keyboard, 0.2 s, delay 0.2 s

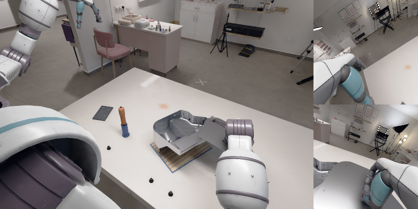R 335 673 575, -7 98 21, 73 -10 68, 0, tips 25 44 133, 28 67 135, 9 55 79. L -391 285 1110, 0 100 0, -58 0 -81, 119, tips 21 14 152, 30 -130 154, 6 -130 154. Base. Camera 884, -1 63 78, 100 1 0

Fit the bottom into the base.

R> a12 r4 w8 q5
